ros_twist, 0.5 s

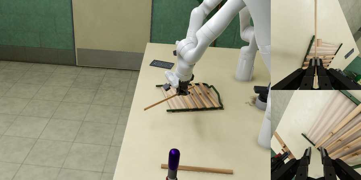R 442 -2 158, 13 40 -91, -57 -72 -40, 26. L 472 181 148, 4 -50 -86, 56 -70 43, 3. Camera 543 1535 884, 9 -87 -48, -99 -12 3

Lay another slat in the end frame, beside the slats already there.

right_twist: {linear: {x: 0.008, y: 0.014, z: 0.060}, angular: {x: 0.32, y: -0.25, z: 0.58}}
right_gripper: {position: 0.026}
left_twist: {linear: {x: -0.077, y: -0.107, z: 0.032}, angular: {x: -0.24, y: -0.36, z: -0.54}}
left_gripper: {position: 0.000}
